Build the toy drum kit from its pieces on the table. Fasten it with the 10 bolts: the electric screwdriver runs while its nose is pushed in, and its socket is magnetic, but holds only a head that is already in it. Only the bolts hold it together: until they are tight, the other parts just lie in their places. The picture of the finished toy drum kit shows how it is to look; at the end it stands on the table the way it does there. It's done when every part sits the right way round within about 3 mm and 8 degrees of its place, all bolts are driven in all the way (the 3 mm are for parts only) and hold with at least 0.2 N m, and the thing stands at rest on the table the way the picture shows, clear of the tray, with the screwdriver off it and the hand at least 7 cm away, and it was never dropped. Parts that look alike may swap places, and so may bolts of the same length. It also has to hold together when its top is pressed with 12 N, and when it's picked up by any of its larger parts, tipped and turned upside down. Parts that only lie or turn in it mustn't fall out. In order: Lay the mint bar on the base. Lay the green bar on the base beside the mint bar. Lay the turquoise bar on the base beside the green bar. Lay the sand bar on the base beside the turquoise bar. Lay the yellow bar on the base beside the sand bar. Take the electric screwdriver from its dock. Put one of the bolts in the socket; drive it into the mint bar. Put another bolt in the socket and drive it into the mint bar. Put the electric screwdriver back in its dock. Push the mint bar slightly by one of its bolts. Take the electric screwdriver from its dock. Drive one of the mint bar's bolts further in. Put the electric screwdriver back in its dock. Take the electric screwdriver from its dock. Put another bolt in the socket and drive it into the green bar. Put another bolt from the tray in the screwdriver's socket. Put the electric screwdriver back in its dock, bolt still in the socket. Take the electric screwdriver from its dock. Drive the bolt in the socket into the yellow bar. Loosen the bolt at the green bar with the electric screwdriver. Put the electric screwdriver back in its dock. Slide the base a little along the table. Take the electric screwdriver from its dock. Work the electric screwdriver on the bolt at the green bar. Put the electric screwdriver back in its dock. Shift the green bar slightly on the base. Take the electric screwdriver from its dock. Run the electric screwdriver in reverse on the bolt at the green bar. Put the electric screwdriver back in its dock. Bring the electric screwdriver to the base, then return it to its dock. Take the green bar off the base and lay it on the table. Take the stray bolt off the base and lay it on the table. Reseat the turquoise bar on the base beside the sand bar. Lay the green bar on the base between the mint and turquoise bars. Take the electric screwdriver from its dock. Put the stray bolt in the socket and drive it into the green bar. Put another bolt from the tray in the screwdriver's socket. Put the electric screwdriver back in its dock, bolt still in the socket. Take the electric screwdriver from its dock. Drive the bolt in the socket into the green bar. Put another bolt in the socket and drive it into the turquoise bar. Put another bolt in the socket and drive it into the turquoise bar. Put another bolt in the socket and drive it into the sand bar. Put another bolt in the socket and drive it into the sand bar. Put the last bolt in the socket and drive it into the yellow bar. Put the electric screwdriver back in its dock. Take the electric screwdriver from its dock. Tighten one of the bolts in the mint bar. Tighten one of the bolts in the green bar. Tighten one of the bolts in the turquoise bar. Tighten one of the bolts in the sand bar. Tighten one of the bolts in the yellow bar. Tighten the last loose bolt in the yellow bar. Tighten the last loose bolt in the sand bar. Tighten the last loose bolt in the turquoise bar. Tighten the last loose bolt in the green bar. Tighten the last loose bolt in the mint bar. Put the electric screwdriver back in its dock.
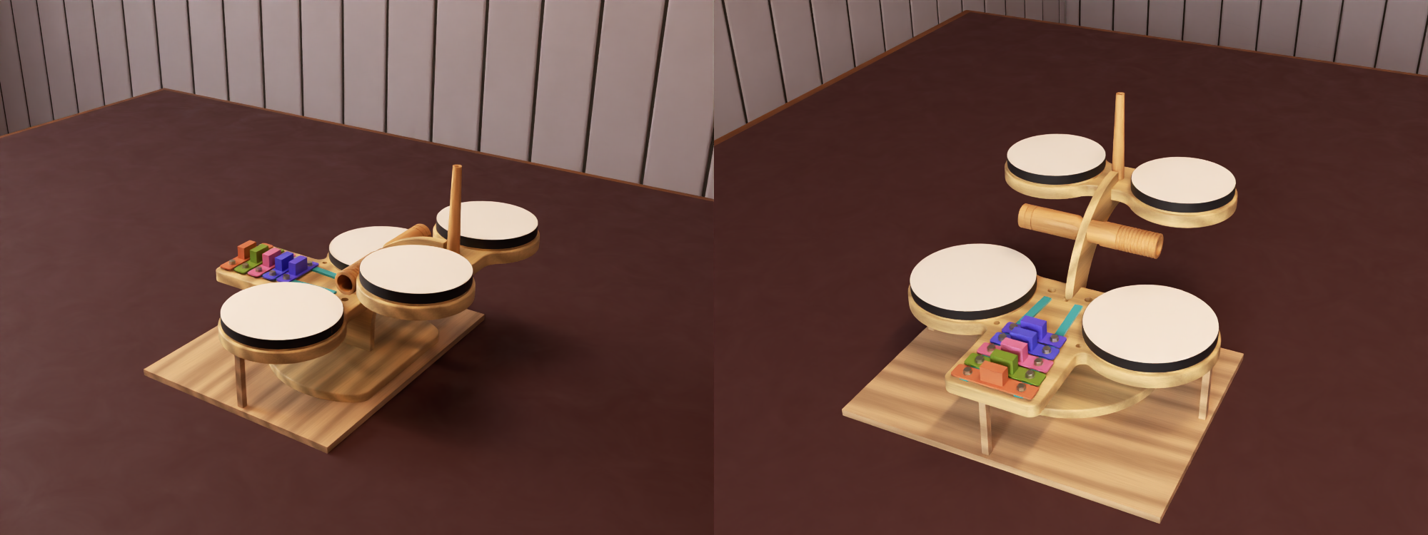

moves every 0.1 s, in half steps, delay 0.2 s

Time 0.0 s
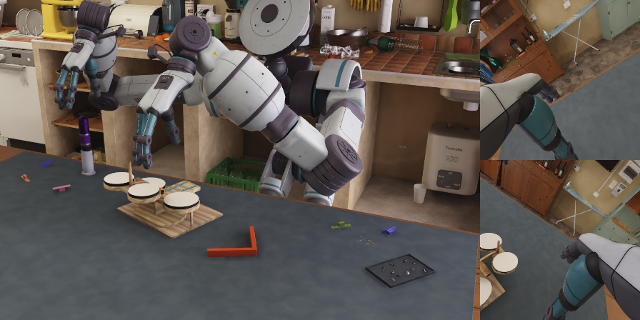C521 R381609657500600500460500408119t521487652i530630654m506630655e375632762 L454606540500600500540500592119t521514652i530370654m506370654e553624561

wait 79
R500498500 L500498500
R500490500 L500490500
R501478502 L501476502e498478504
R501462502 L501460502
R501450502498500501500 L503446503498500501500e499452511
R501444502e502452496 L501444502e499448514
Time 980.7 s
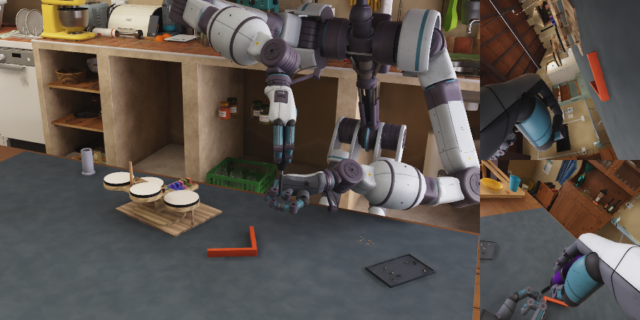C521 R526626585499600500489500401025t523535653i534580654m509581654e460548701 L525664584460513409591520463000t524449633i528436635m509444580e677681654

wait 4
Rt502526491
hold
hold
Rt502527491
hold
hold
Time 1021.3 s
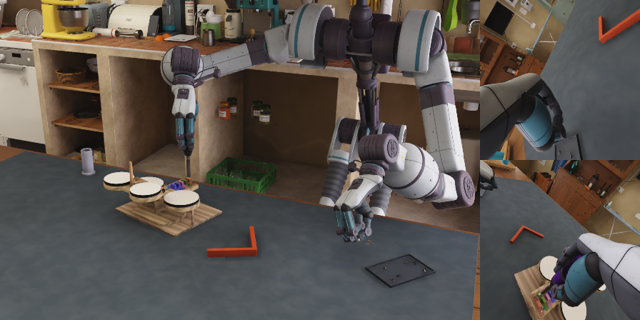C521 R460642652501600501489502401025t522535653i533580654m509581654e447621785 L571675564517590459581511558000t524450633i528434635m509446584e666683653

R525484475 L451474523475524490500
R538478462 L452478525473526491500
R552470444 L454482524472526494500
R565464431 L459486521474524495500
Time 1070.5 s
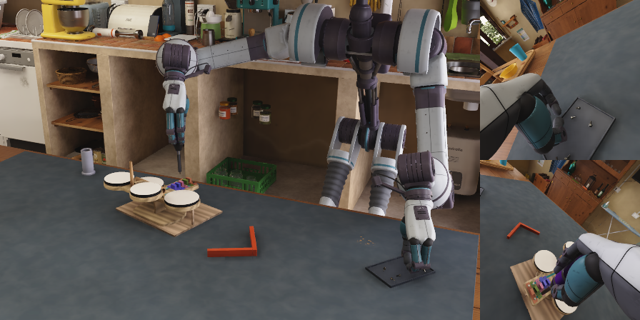C521 R452640658502600500489500401025t522536653i533579654m509583654e447612795 L605689550497600497496503600000t524455633i527428635m508446593e657689665

hold
hold
hold
hold
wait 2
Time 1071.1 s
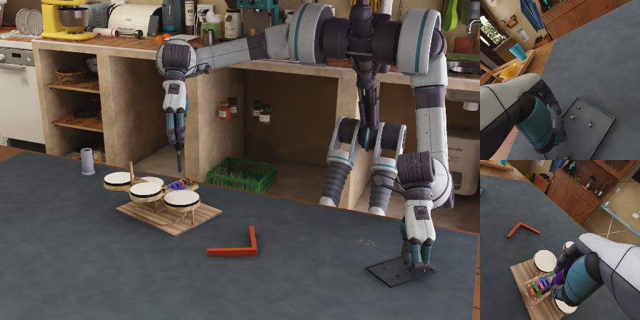C521 R452640658502600500489500401025t522536653i533579654m509583654e447612795 L605689550497600497496503600000t524455633i527428635m508446593e657689665

hold
hold
hold
hold
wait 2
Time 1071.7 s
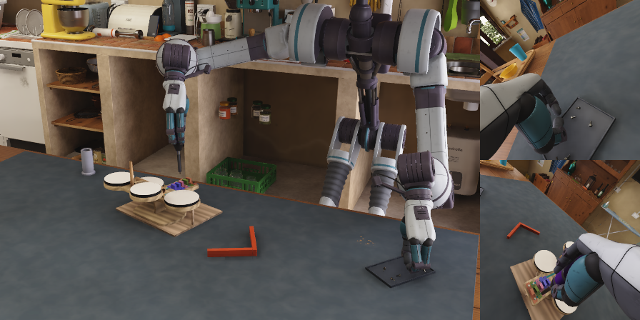C521 R452640658502600500489500401025t522536653i533579654m509583654e447612795 L605689550497600497496503600000t524455633i527428635m508446593e657689665

hold
hold
hold
hold
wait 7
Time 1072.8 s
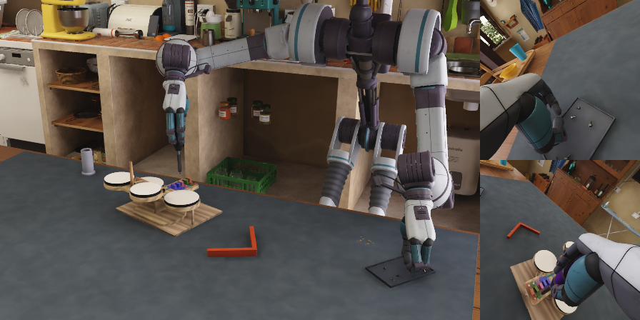C521 R452640658502600500489500401025t522536653i533579654m509583654e447612795 L605689550497600497496503600000t524455633i527428635m508446593e657689665

hold
hold
hold
hold
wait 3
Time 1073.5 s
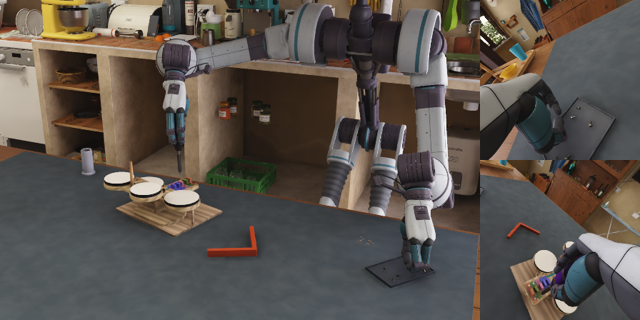C521 R452640658502600500489500401025t522536653i533579654m509583654e447612795 L605689550497600497496503600000t524455633i527428635m508446593e657689665

hold
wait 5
R501498502
R504498502
R504498502
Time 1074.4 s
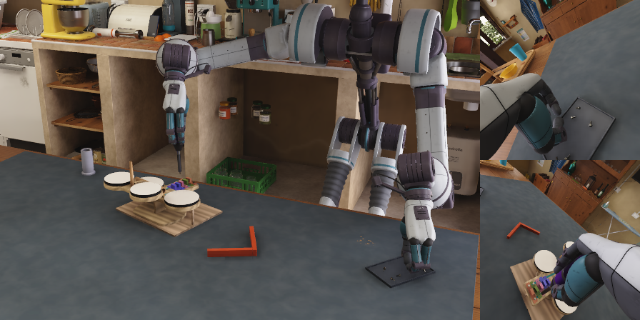C521 R452640658502600500489500401025t522536653i533579654m509583654e447612795 L605689550497600497496503600000t524455633i527428635m508446593e657689665

R504500502499498498500
R504500502
hold
hold
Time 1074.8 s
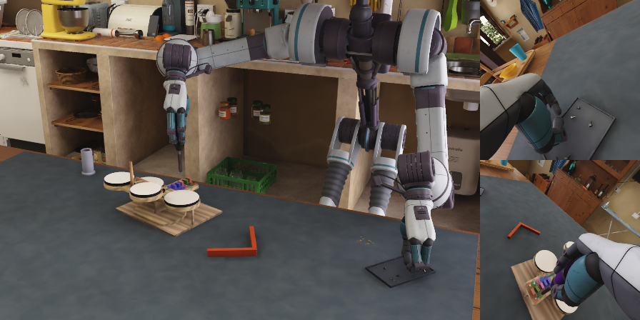C521 R453640659502600500490500401025t522536653i533579654m509583654e447611796 L605689550497600497496503600000t524455633i527428635m508446593e657689665

R500498500
hold
hold
hold
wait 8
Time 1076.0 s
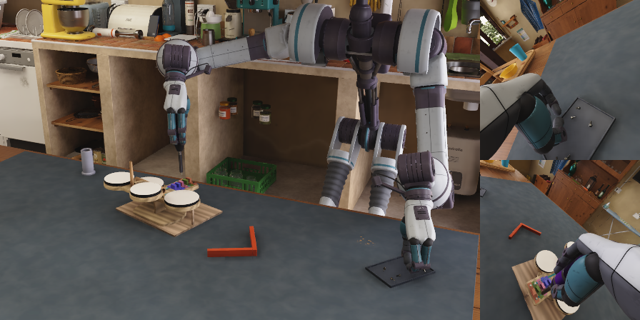C521 R453641659503600500490500401025t522536653i533579654m509583654e447611796 L605689550497600497496503600000t524455633i527428635m508446593e657689665

hold
R498500501
R497502502
R495508503
R495514503
R495514503
R497508502
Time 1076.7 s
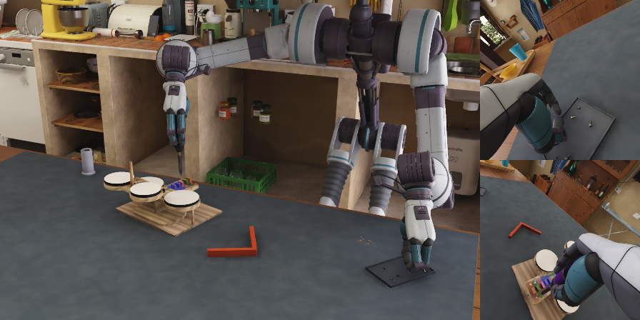C521 R452642659503600500490500401025t522536653i533579654m509583654e448611797 L605689550497600497496503600000t524455633i527428635m508446593e657689665

R498502501
hold
hold
hold
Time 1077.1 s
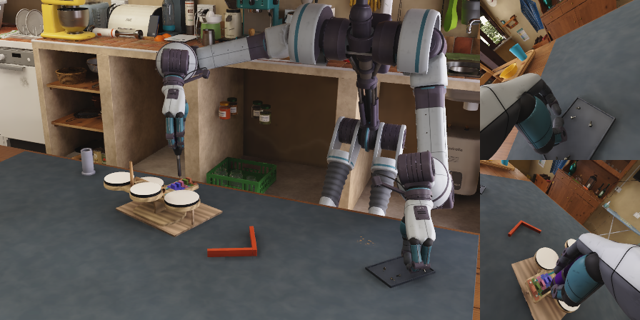C521 R451644660503600500490500401025t522536653i533579654m509583654e448611798 L605689550497600497496503600000t524455633i527428635m508446593e657689665

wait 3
R500500500
hold
hold
R501500502
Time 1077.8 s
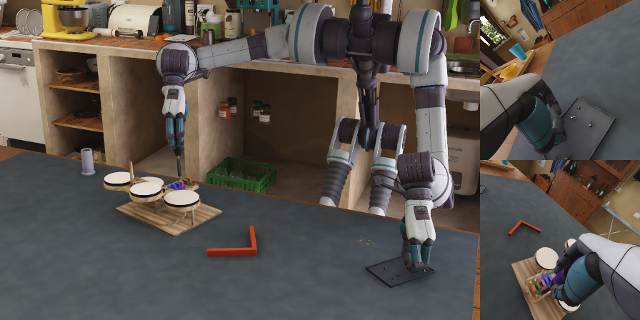C521 R451645660503600500490500401025t522536653i533579654m509583654e448611798 L605689550497600497496503600000t524455633i527428635m508446593e657689665

hold
R500500500
R500500500
Rt501524492
